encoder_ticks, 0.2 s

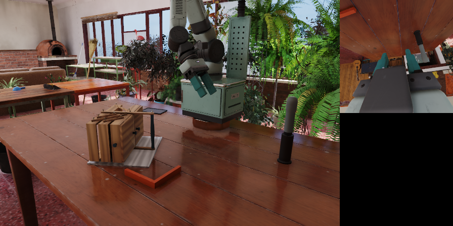R joints 10 26 30 130 56 28 55, 339 203 1010, -2 60 -80, -100 -2 1, 50. Camera 1039 683 1165, -70 -66 -27, -69 73 -1
2159,2347,2392,3528,2688,2369,2674,50

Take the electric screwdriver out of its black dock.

2011,2328,2324,3475,2534,2416,2852,57
